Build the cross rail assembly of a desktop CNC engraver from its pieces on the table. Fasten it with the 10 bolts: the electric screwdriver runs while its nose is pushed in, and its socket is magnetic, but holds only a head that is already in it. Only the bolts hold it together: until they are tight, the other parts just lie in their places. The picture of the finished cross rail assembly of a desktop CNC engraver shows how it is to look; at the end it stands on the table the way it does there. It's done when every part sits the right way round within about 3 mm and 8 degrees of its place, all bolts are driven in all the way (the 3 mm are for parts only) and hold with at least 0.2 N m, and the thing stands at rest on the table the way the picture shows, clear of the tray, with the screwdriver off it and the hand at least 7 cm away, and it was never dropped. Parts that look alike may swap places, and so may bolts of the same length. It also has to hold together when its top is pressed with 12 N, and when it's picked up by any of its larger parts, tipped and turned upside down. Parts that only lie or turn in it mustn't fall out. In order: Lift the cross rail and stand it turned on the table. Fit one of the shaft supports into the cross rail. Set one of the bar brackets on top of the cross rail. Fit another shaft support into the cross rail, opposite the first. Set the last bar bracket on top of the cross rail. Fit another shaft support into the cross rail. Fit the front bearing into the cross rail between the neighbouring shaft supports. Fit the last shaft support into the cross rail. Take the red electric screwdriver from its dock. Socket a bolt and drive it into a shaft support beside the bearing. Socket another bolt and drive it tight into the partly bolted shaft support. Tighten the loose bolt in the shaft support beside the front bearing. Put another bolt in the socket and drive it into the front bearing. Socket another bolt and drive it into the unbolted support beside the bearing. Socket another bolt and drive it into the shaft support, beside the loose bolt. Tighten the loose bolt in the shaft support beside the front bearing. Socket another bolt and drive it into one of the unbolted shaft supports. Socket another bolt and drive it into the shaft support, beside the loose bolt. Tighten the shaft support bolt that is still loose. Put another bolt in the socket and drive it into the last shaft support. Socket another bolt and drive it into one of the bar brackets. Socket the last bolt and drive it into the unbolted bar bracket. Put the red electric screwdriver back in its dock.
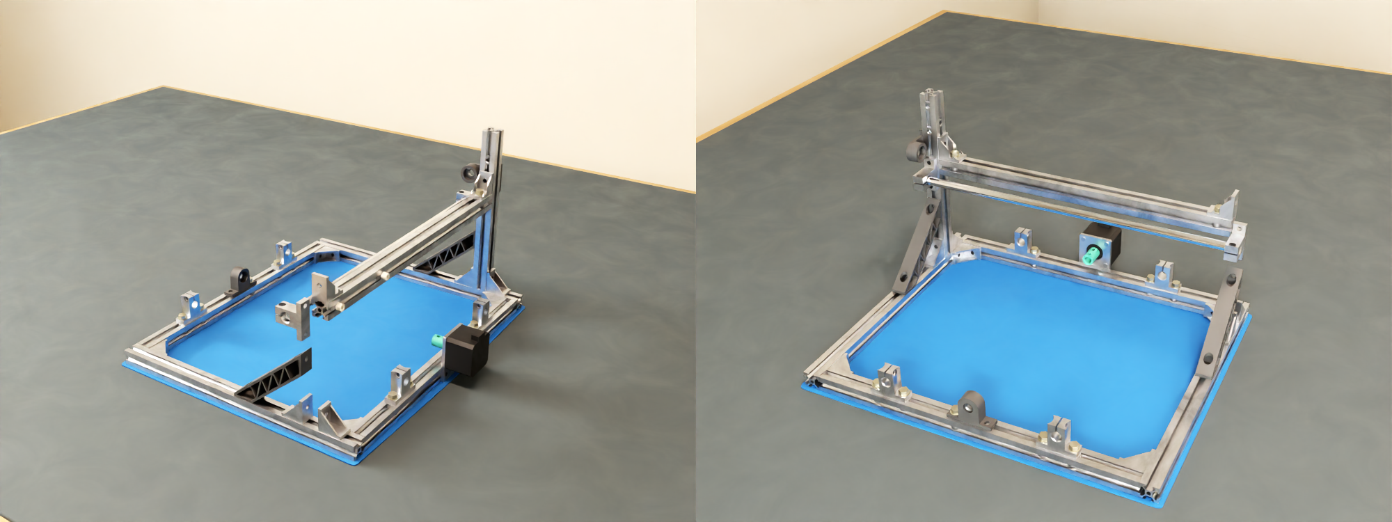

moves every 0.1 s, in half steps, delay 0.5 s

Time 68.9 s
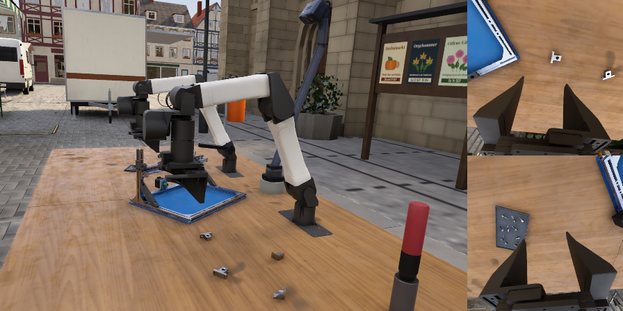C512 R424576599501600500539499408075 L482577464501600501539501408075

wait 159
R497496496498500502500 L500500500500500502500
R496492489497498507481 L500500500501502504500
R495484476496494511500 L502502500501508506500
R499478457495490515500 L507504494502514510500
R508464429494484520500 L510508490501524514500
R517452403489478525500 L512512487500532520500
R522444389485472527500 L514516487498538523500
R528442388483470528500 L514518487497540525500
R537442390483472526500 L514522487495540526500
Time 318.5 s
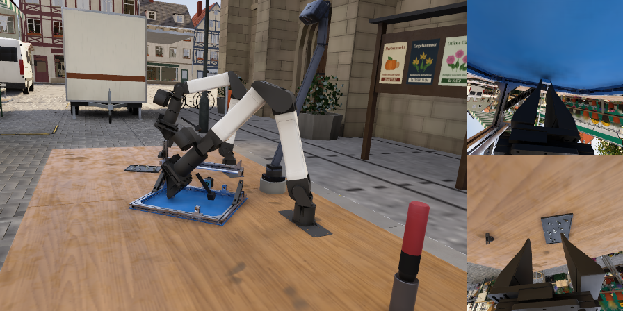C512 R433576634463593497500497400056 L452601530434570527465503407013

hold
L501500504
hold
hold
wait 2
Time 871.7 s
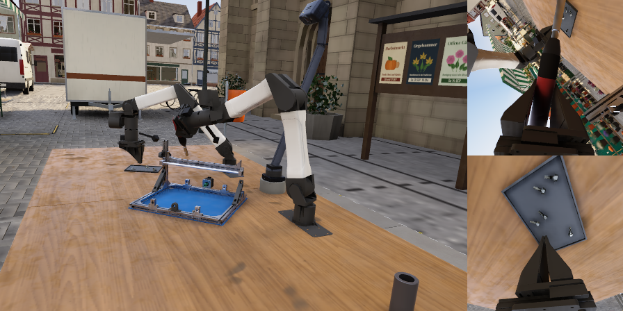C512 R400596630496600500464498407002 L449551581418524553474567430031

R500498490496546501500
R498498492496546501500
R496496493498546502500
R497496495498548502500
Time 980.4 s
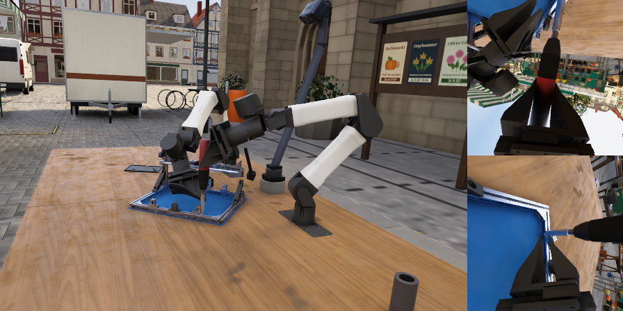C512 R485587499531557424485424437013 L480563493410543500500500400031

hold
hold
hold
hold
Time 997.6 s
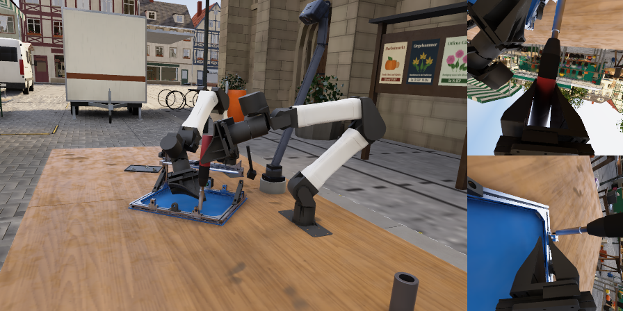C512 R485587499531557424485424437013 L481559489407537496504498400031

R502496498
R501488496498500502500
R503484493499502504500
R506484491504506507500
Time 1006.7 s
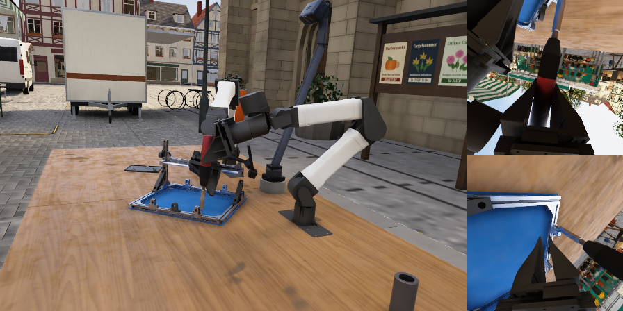C512 R490585501480579442496441420013 L481559490407537495505501400031

hold
hold
hold
hold
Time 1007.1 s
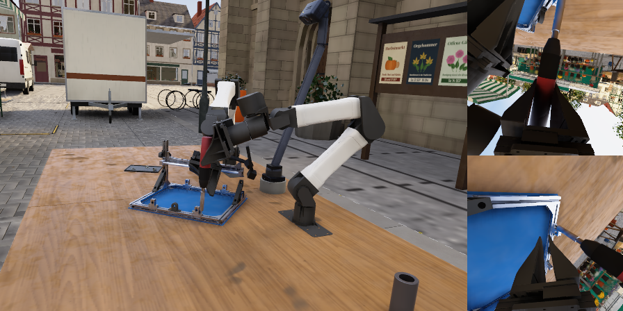C512 R490585501480579442496441420013 L481560490408539495505501400031

hold
hold
hold
hold
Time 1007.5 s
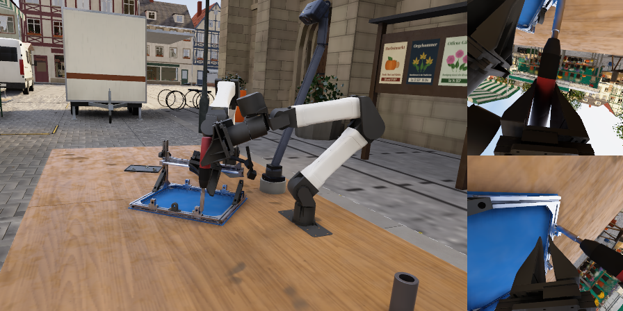C512 R490585501480579442496441420013 L481560490408539495505501400031

hold
hold
hold
hold
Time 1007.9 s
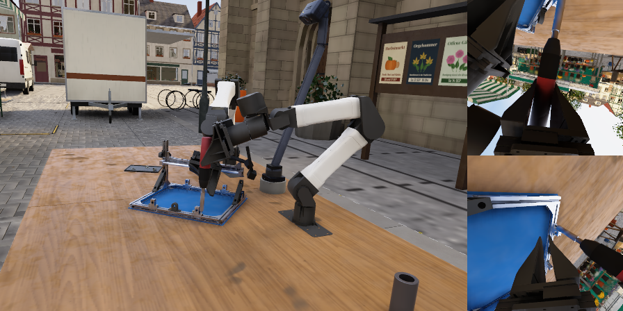C512 R490585501480579442496441420013 L481560490408539495505501400031

hold
hold
hold
hold
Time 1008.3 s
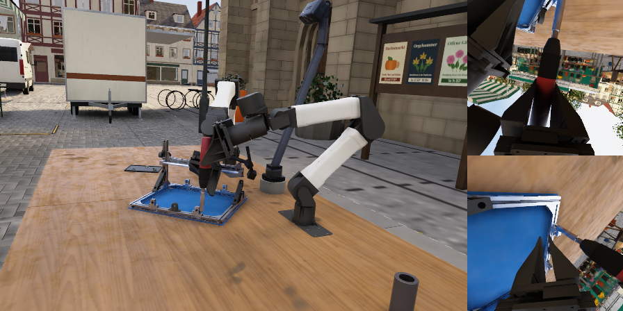C512 R490585501480579442496441420013 L481560490408539495505501400031

hold
L482454502500500520500
L482448502500500522500
L482446502
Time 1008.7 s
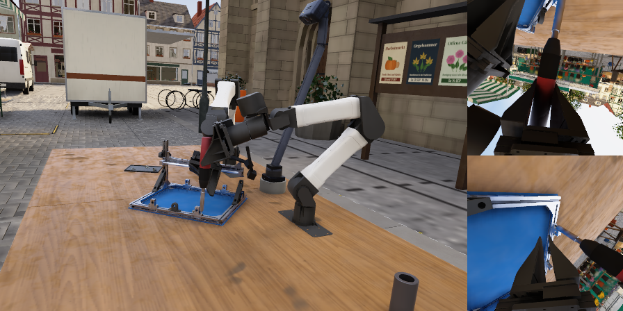C512 R490585501480579442496441420013 L481560490408539495505501400031

L482446500500500522500
hold
hold
L482446502
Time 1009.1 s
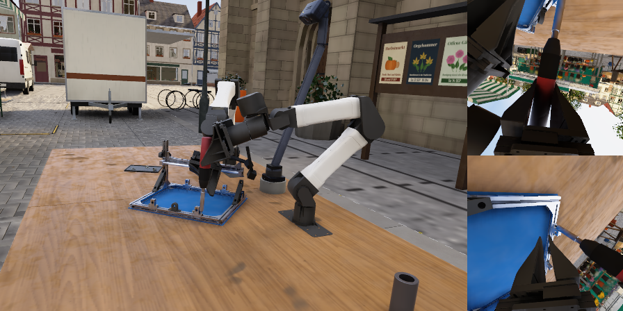C512 R490585501480579442496441420013 L481560490408539496505501400031

hold
hold
hold
hold
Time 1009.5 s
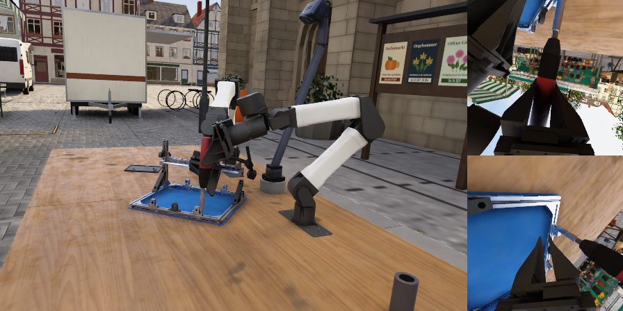C512 R490585501480579442496441420013 L481560490408539495506502400031

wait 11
L477448498498500521500
L475450497499500516500
L473452497
L471452500499502516500
L473452497
L475458499
L480466500499500515500
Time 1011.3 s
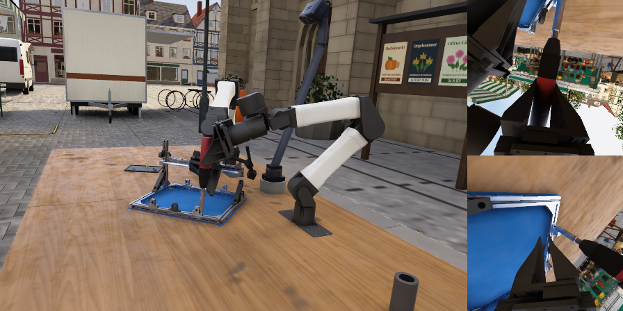C512 R490585501480579442496441420013 L481561490408540495506502400031

L484476501500500510500
L490490500501500504500
L496502501502500500500
L496506503502500498500
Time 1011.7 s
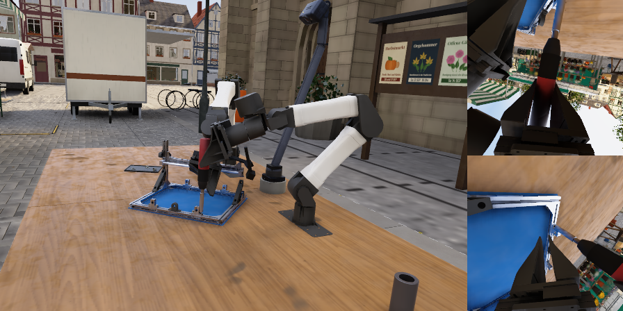C512 R490585501480579442496441420013 L480561490409541496506502400031

hold
hold
hold
hold
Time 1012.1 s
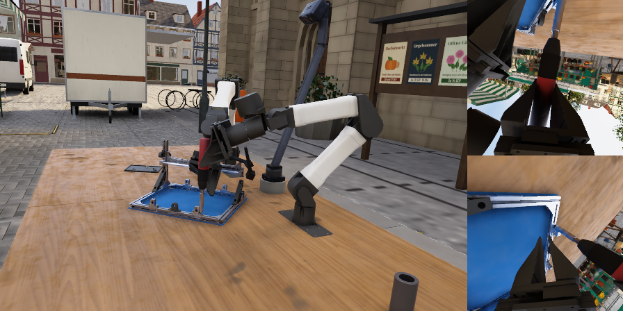C512 R490585501480579442496441420013 L480562489409541495506501400031

hold
hold
hold
hold
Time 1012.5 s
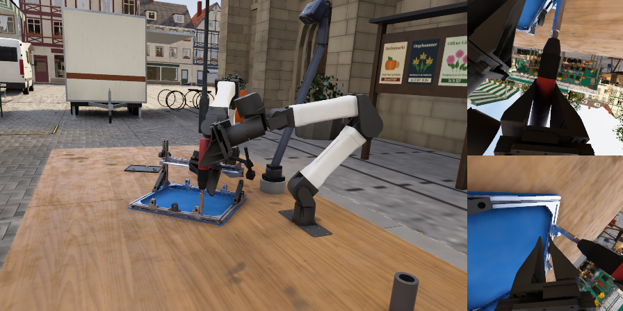C512 R490585501480579442496441420013 L480562490409541496506501400031

hold
hold
hold
hold
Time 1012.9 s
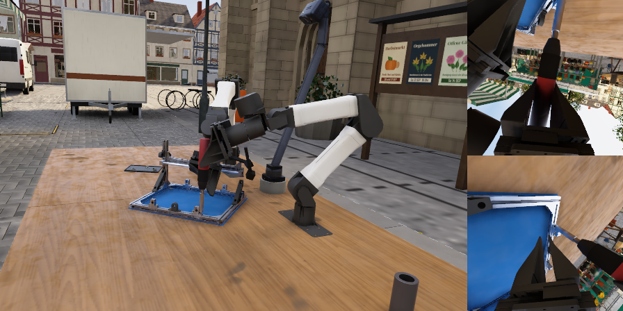C512 R490585501480579442496441420013 L480562490409541496506501400031

hold
hold
hold
hold
